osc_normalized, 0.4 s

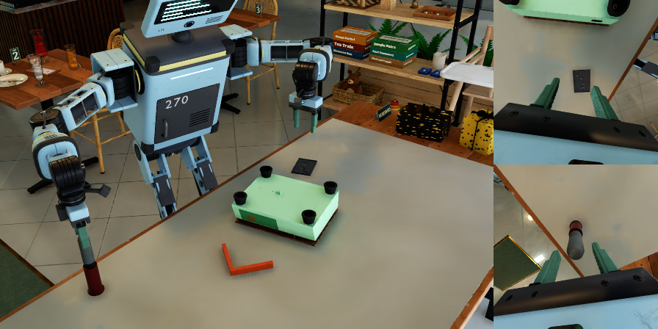R 539 -574 198, 0 0 -100, 100 -8 0, 60. L 440 288 230, 0 0 -100, -94 -33 0, 60. Base. Camera 1729 -794 1060, -73 47 -51, 56 83 -4

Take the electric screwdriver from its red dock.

[-0.005, 0.018, -0.261, 0.000, 0.000, 0.000, -0.08, 0.000, 0.000, 0.000, 0.000, 0.000, 0.000, -0.09, 0.000, 0.000, 0.000]
